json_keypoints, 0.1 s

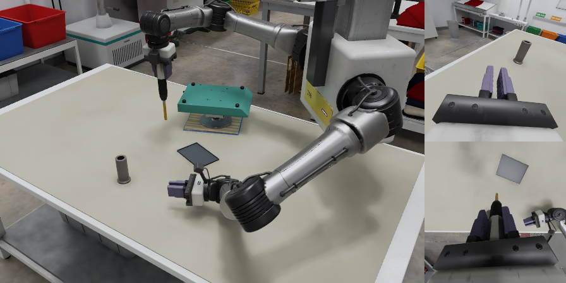R 532 -280 348, -8 -10 -99, -85 53 2, 28. L 537 20 84, 96 -29 -5, -29 -96 0, 12. Base. Camera 567 1041 899, -13 -84 -53, -99 15 -1
{"right": {"points": [541.3, -268.0, 466.7, 552.0, -292.5, 347.3, 511.4, -267.1, 348.0]}, "left": {"points": [422.3, 55.1, 90.3, 532.3, 4.9, 84.1, 541.6, 35.2, 84.2]}, "base": [0.0, 0.0, 0.000]}

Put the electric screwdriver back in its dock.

{"right": {"points": [581.7, -240.5, 457.8, 581.9, -256.8, 338.5, 564.4, -246.8, 338.8]}, "left": {"points": [422.7, 54.9, 90.2, 532.6, 4.6, 84.0, 541.9, 34.9, 84.0]}}
